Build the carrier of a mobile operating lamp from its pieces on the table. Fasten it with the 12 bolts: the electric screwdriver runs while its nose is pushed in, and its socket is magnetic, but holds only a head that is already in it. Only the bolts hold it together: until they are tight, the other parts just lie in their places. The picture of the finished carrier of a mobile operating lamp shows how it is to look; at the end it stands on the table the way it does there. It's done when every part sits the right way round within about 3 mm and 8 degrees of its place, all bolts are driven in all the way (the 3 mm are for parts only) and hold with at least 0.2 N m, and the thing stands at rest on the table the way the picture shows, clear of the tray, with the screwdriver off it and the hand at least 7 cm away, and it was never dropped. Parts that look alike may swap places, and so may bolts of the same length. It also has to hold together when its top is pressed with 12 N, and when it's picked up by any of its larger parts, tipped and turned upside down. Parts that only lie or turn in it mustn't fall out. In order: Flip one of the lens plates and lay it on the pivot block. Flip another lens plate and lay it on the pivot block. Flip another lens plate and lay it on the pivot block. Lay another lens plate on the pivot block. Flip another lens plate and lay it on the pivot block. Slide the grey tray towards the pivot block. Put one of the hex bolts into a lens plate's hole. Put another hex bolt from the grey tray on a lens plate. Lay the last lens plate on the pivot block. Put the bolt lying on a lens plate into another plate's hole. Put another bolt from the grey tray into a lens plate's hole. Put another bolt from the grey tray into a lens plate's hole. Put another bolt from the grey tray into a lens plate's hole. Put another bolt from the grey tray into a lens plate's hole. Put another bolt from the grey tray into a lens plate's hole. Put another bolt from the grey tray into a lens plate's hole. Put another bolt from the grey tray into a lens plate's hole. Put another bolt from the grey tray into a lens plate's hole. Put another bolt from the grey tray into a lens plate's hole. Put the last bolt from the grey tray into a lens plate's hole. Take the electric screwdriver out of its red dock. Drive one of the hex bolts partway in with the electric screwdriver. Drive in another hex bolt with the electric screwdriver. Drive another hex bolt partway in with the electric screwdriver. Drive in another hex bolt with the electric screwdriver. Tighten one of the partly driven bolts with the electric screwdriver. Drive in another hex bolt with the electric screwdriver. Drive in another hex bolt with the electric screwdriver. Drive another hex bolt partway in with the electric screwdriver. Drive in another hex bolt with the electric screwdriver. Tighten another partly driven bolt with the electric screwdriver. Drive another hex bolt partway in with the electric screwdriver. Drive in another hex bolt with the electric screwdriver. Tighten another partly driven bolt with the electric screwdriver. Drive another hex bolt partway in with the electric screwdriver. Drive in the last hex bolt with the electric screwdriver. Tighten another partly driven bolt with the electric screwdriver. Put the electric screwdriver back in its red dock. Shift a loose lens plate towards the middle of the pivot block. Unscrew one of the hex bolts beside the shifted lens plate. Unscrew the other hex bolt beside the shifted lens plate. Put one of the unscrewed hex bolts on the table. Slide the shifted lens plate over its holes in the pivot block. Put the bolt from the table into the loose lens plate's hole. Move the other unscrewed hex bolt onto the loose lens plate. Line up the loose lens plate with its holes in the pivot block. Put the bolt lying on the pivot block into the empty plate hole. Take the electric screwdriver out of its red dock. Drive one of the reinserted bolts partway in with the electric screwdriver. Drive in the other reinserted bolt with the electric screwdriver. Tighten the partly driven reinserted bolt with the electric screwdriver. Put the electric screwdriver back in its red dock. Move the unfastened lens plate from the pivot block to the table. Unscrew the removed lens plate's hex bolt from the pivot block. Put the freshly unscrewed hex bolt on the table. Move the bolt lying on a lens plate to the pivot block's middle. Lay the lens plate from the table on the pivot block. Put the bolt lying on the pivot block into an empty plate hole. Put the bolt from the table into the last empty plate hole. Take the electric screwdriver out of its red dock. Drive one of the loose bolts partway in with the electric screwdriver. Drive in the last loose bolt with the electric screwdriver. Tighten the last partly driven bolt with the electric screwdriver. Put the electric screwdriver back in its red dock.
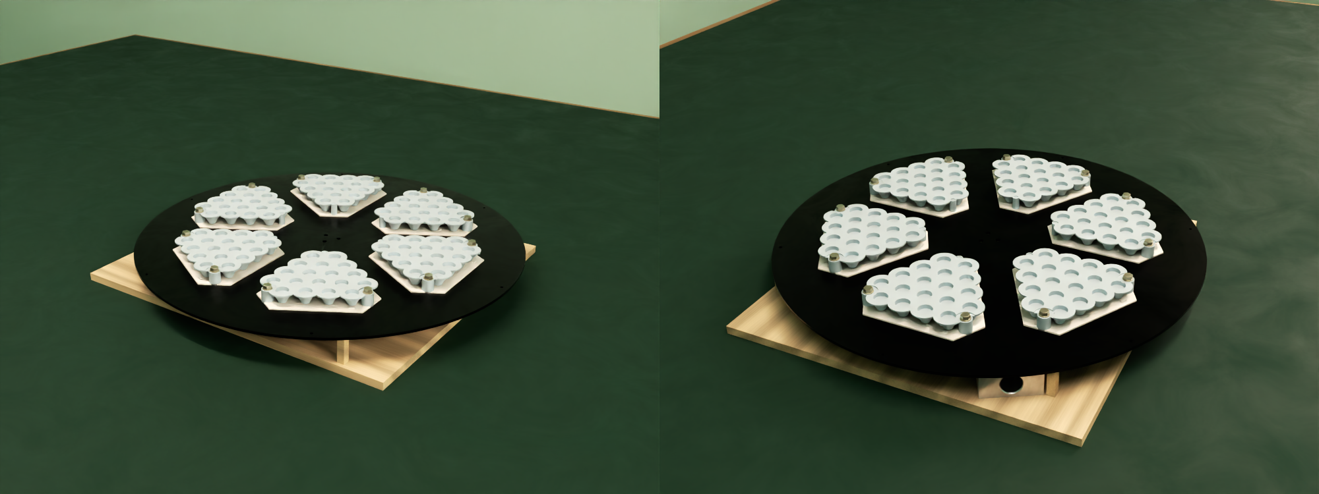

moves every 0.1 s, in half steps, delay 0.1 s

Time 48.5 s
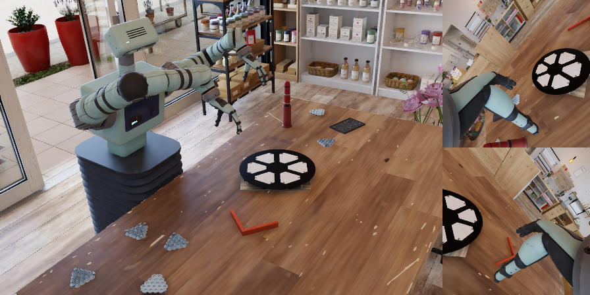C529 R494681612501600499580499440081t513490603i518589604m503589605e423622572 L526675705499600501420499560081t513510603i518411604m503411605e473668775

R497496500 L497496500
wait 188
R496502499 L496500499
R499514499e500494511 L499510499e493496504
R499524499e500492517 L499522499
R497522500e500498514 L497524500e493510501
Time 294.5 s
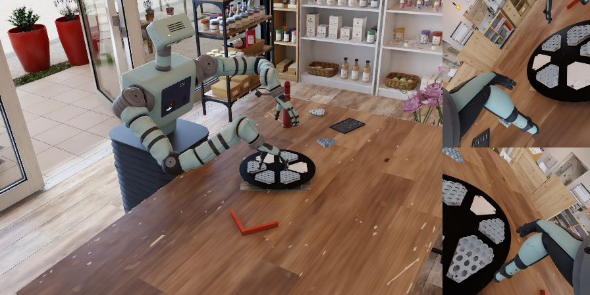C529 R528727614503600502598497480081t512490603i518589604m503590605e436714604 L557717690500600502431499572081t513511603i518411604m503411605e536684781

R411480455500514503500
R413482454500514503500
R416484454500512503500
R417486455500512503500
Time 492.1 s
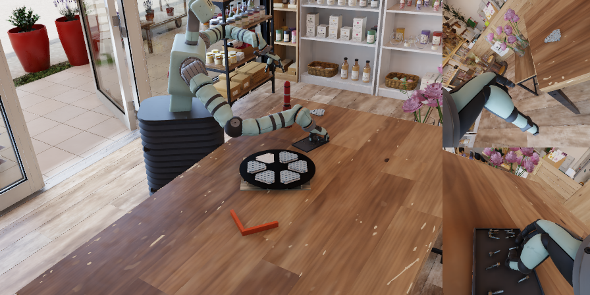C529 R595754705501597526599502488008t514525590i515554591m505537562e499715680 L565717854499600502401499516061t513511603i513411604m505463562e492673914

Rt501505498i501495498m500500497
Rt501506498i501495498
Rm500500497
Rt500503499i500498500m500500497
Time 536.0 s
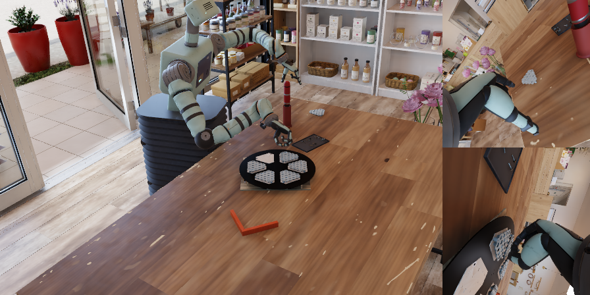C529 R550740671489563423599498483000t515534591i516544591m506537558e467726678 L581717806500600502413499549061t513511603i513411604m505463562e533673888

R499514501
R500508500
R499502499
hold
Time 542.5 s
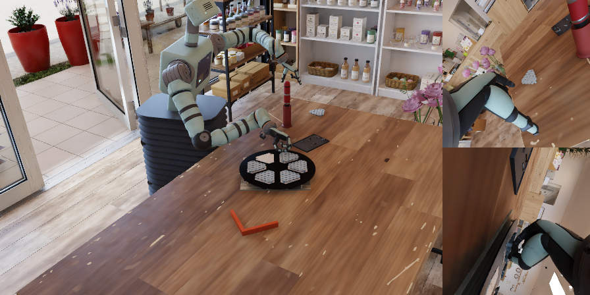C529 R549745672493553415598488485000t514534590i516545592m506537558e464728679 L581717806500600502413499549061t513511603i513411604m505463562e533673888

hold
hold
Rt501502499
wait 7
R497498500
R494496500
hold
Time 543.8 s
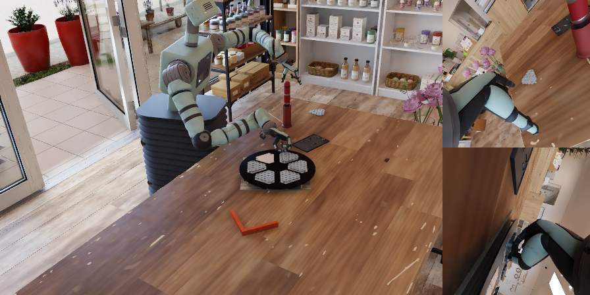C529 R549745672493553415598488485000t515534590i516545592m506537558e464728679 L581717806500600502413499549061t513511603i513411604m505463562e533673888

R496498501
R497498503
hold
hold
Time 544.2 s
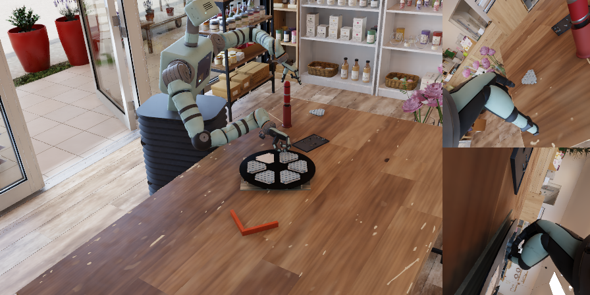C529 R549745672493553415598488485000t515534591i516545592m506537558e464728679 L581717806500600502413499549061t513511603i513411604m505463562e533673888

hold
hold
hold
hold
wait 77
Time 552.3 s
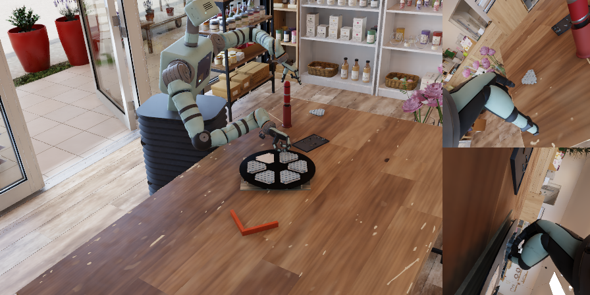C529 R549745672493553415598488485000t515534590i516545592m506537558e464728679 L581717806500600502413499549061t513511603i513411604m505463562e533673888

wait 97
Rt500501499i500499499
R497498500t500501500i500499500
Rt500499500i500501500
Rt500498500i500502500
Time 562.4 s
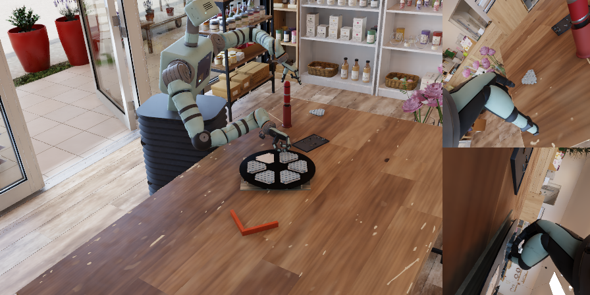C529 R549745672493553415598488485000t514534591i516545592m506537558e464728679 L581717806500600502413499549061t513511603i513411604m505463562e533673888

Rt500497500
hold
R497496500
R496498501i499501500
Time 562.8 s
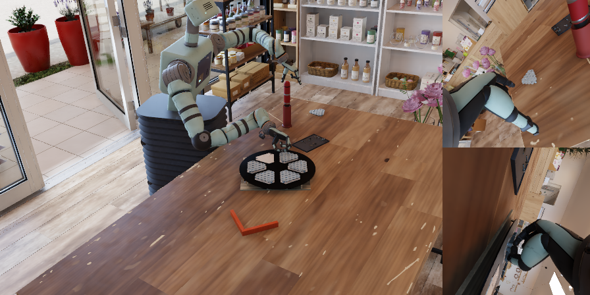C529 R549745672493553415598488485000t514532591i516546591m506537558e464728679 L581717806500600502413499549061t513511603i513411604m505463562e533673888

Rm500500501
Ri500501500m500500502
Rt500496500i499505500
R499496499m500500502
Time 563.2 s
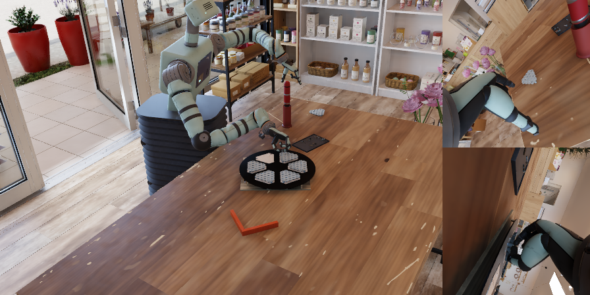C529 R548746672493553415598488485000t514531590i515548591m506537559e464728679 L581717806500600502413499549061t513511603i513411604m505463562e533673888

R499494499t500496500m499500502
hold
R499496501m500500502
R499494504
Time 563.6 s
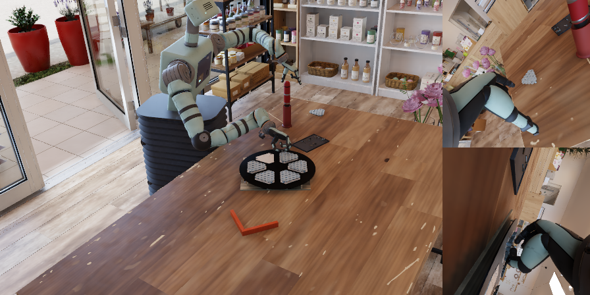C529 R549745672493553415598488485005t514527590i515552592m505537561e464728679 L581717806500600502413499549061t513511603i513411604m505463562e533673888

R497490508m500500501
R498482513e511498503
R500468517
R500448517501500499500
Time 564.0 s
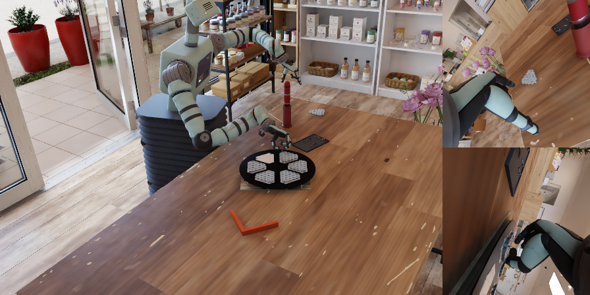C529 R549741675493553415598488485005t514527590i515552592m505537562e465728680 L581717806500600502413499549061t513511603i513411604m505463562e533673888

R503442511507502499500t500498500i500502500
R507452504516502499500
R511468497523500497500
R516482487530500496500e517490497
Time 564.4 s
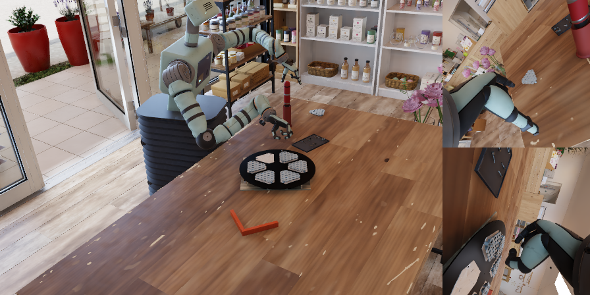C529 R551732677493562422598489483007t514525590i515554592m505537562e469728683 L581717807500600502413499549061t513511603i513411604m505463562e533673888

R517490483535502496500
R514494483535502496500
R516494485535500496500
R514490483537500495500
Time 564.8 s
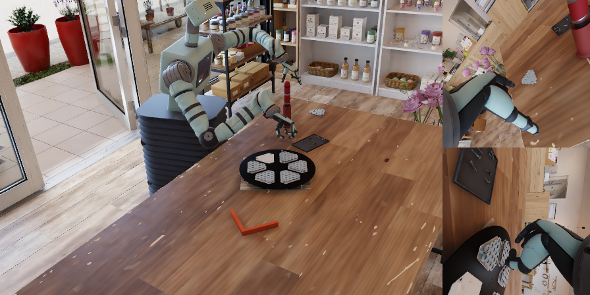C529 R555731674494581442597492479008t514525590i515554592m505537562e472727683 L581717806500600502413499549061t513511603i513411604m505463562e533673888

R513488485537500495500e513486493
R513488482535500496500
R514486480537502495500
R514486480537502495500
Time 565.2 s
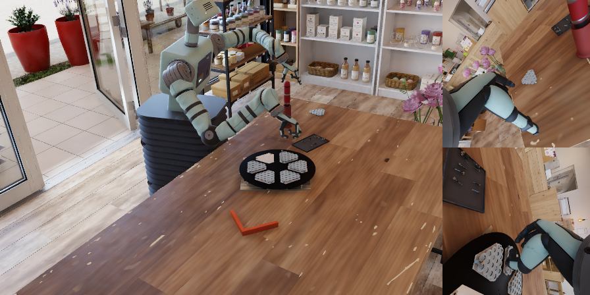C529 R559729671497594467597495477008t514525590i515554592m505537562e475724682 L581717806500600502413499549061t513511603i513411604m505463562e533673888

R513490482535500493500
R514494483535500493500
R516500485537502495500
R514504483535502493500
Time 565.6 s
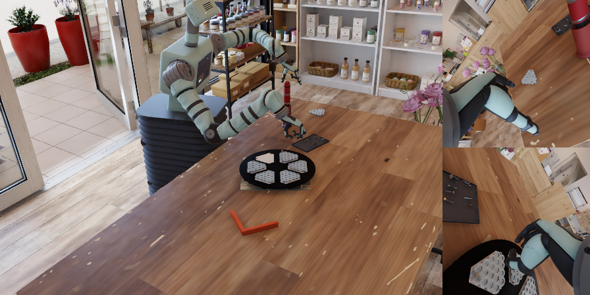C529 R563728667500600495597499475008t514525590i515554592m505537562e478721680 L581717806500600502413499549061t513511603i513411604m505463562e533673888

R514506483534500495500
R514508483534500495500
R511506486530502493500
R507502490521502496500
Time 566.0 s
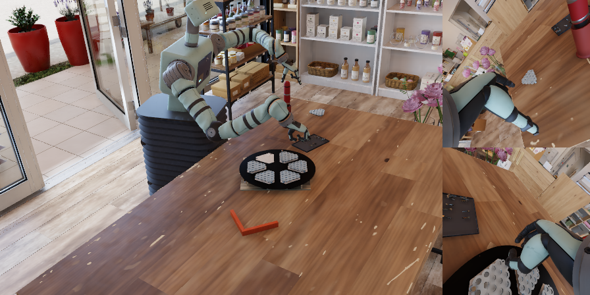C529 R566730664504598520597501474008t514525590i515554592m505537562e480719679 L581717806500600502413499549061t513511603i513411604m505463562e533673888

R503500494511500497500
hold
hold
R497496500500500500500
hold
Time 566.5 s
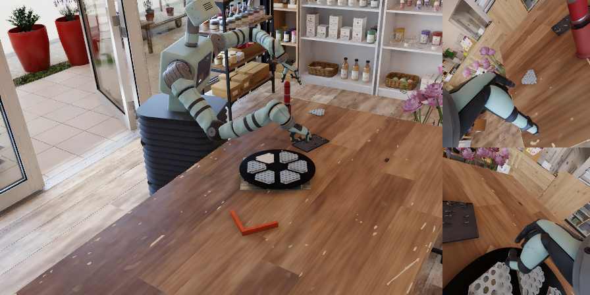C529 R567730664505597526597502475008t514525590i515554592m505537562e480718679 L581717806500600502413499549061t513511603i513411604m505463562e533673888

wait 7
B500500501
B499497510
B496492525
B494487541
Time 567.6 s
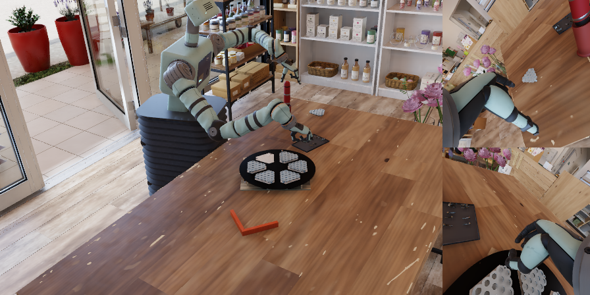C529 R571730667504597526598502478008t514525590i515554592m505537562e483718679 L579718811499600502411499545061t513511603i513411604m505463562e528673890

B492483554
B491481561
R497498500 B491481562
B492483557
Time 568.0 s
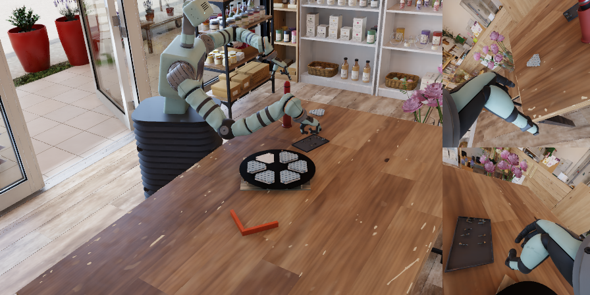C529 R583730686499597526600502496008t514525590i515554592m505537562e495718682 L566717828500600502404499529061t513511603i513411604m505463562e502672898

B494486546
B496490532
B498495515
hold
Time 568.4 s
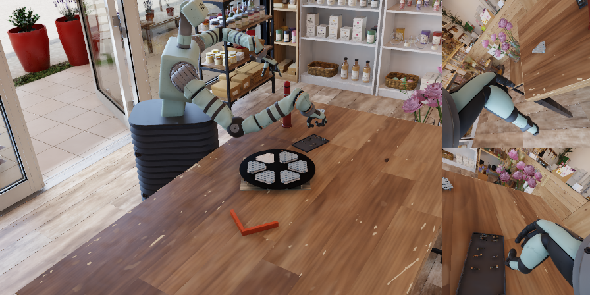C529 R589730697497597526600502506008t514525590i515554592m505537562e502718685 L558717837499600502402499519061t513511603i513411604m505463562e487673900

hold
hold
hold
hold
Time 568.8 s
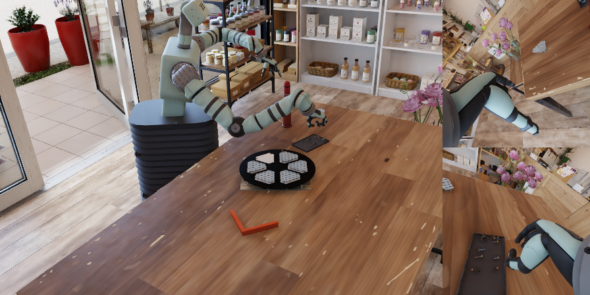C529 R589730697497597526600502506008t514525590i515554592m505537562e502718685 L558717837499600502402499519061t513511603i513411604m505463562e487673900

hold
hold
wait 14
R497502500
R497518500
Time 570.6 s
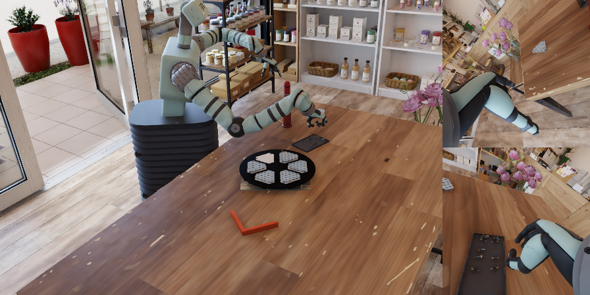C529 R589730697497597526600502506008t514525590i515554592m505537562e502718685 L558717837499600502402499519061t513511603i513411604m505463562e487673900

R497538500
R497558497
R497564497
R497552500
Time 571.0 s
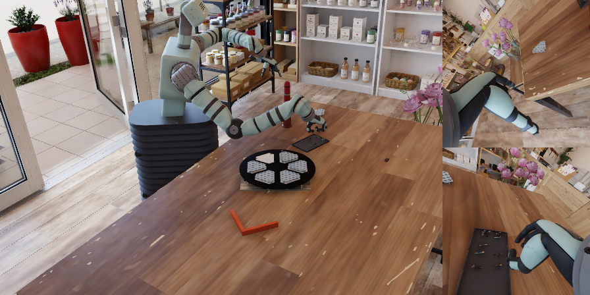C529 R589741697496597526600502506008t514525590i515554592m505537562e499722686 L558717837499600502402499519061t513511603i513411604m505463562e487673900

R497530500
R497510500
hold
hold
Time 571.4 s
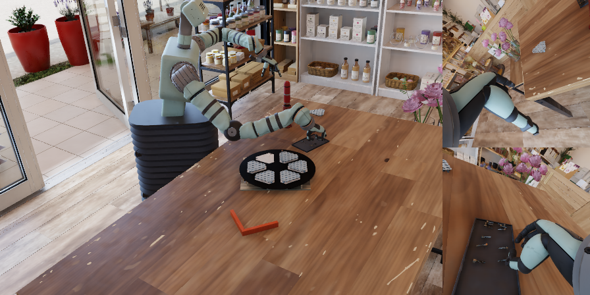C529 R589747697497597526600502506008t514525590i515554592m505537562e498723687 L558717837499600502402499519061t513511603i513411604m505463562e487673900

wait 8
R499498501
R497500503
R497504506500502500500
R499506507
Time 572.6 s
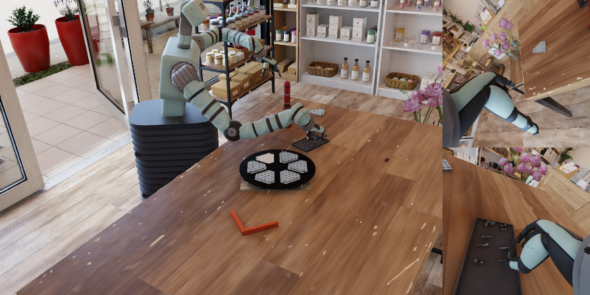C529 R589748698497597526600502505008t514525590i515554592m505537562e498724687 L558717837499600502402499519061t513511603i513411604m505463562e487673900

R499506507
R497504506
R497504506
R497504506
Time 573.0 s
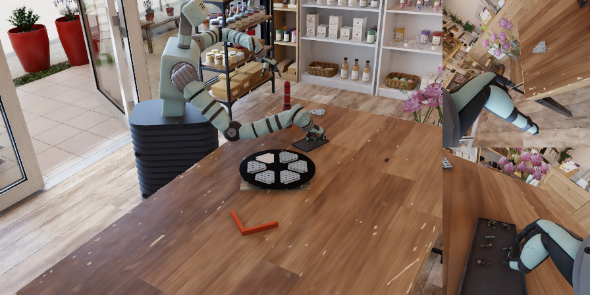C529 R589750699497597526600502505008t514525590i515554592m505537562e497724688 L558717837499600502402499519061t513511603i513411604m505463562e487673900

R497504506501502499500
R499504504
R499506504500500500500
R499508501
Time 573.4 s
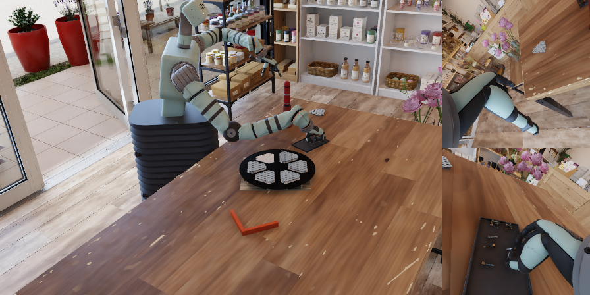C529 R589752701497596526600502504008t514525590i515554592m505537562e497725689 L558717837499600502402499519061t513511603i513411604m505463562e487673900

R497508500
R499510501
R499508501
R497496500
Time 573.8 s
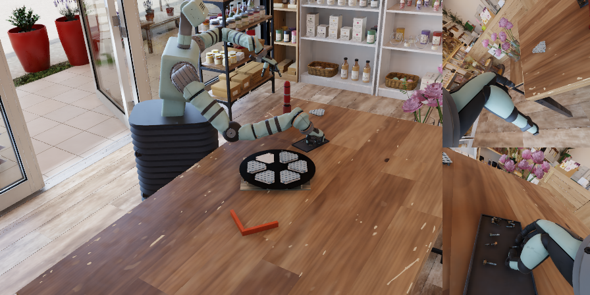C529 R589754701497597526600502504008t514525590i515554591m505537562e497725689 L558717837499600502402499519061t513511603i513411604m505463562e487673900

R497496500
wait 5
R497498500
R497502500
Rt500501500i500499500
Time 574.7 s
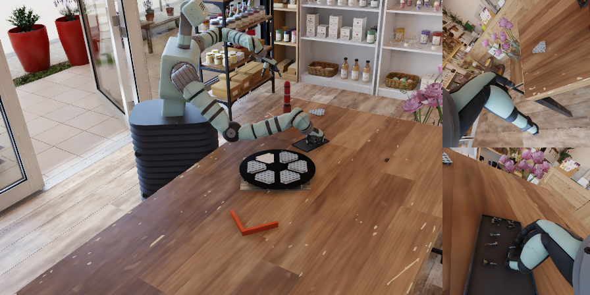C529 R589754701497596526600502504008t514525590i515554591m505537562e497725689 L558717837499600502402499519061t513511603i513411604m505463562e487673900

Rt500504499i500497499m500500499
R499502499t501506498i501495498m500500497
Rt501506498i501495498
Rm500500497
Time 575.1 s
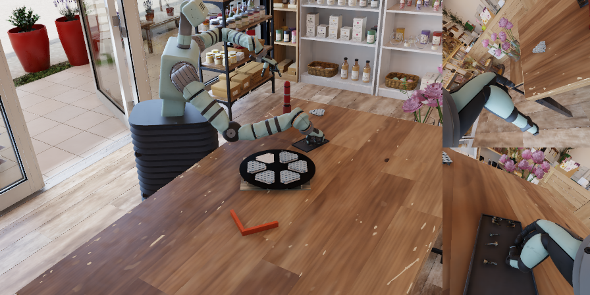C529 R589754701497596526600502505001t515530589i516550589m505537560e497725689 L558717837499600502402499519061t513511603i513411604m505463562e487673900

Ri500498500m500500497
Rt500502500i500498500
Rt500502500i500498500m500500497
Rt500502500i500497500
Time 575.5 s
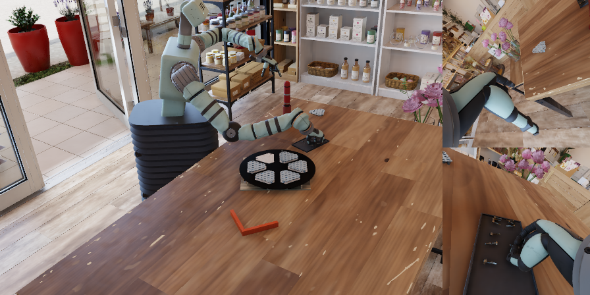C529 R589754701497596526600502504000t515533588i516547589m505537557e497725689 L558717837499600502402499519061t513511603i513411604m505463562e487673900

Rt500503499m500500498
Ri500497500m500500498
Rt500500501i500500501m500501498
Rt500501501i500499501m500501500
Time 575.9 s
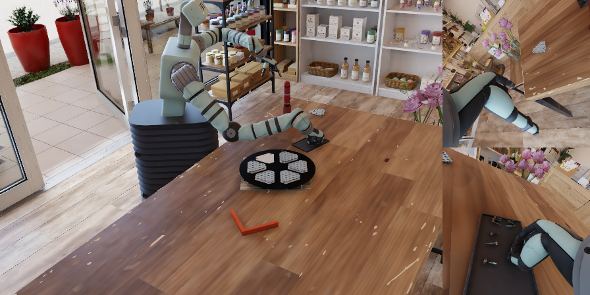C529 R589754701497596526600502504000t515534588i516546589m505537554e497725689 L558717837499600502402499519061t513511603i513411604m505463562e487673900

hold
Rm500500502
Rt500502500i500498500
hold
hold
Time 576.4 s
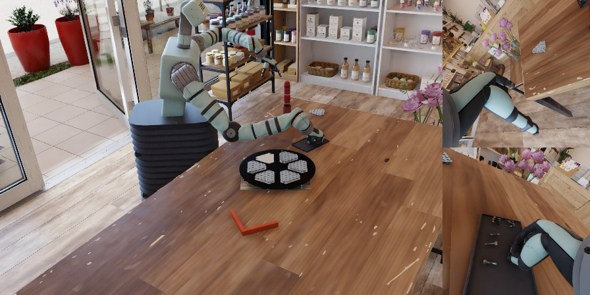C529 R589754701497596526600502504000t515534589i516545590m505537555e497725689 L558717837499600502402499519061t513511603i513411604m505463562e487673900

Rt500502499m500500501
hold
R497496500
R497492500m500500499
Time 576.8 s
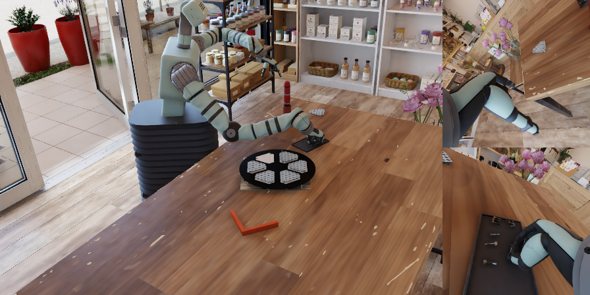C529 R589754701497596526600502504000t515534589i516545590m505537556e497725689 L558717837499600502402499519061t513511603i513411604m505463562e487673900

R497486500497498500500
R499482501493494499500
R499484501487492498500t500501500
R500488500486492500500
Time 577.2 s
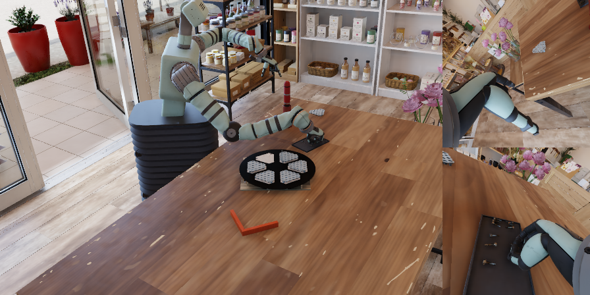C529 R589752701497597522600502507000t515534589i516545591m505537555e497725688 L558717837499600502402499519061t513511603i513411604m505463562e487673900

R500490500487490498500m500500501
R497490500486488497500
R499488501484490498500
R499488501484490498500m500500501
